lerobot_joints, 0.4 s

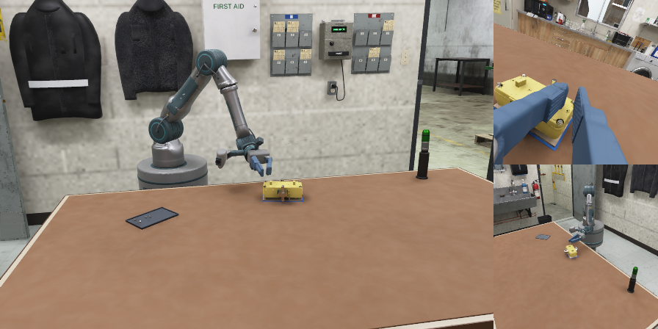R joints -84 36 125 -128 66 -16, 278 569 99, 80 57 -20, 59 -81 2, 13. Torso joints 17. Base. Camera 1638 1038 550, -89 -35 -28, -36 93 -2
{"j1.pos": -83.6, "j2.pos": 35.6, "j3.pos": 125.3, "j4.pos": -127.7, "j5.pos": 66.5, "j6.pos": -15.9, "grip.pos": 14, "t1.pos": 16.9, "forward.pos": 0.0, "left.pos": 0.0, "turn_left.pos": 0.0}

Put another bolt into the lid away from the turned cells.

{"j1.pos": -82.5, "j2.pos": 35.1, "j3.pos": 115.8, "j4.pos": -97.5, "j5.pos": 67.0, "j6.pos": -29.9, "grip.pos": 19, "t1.pos": 16.9, "forward.pos": 0.1, "left.pos": -0.1, "turn_left.pos": 0.0}
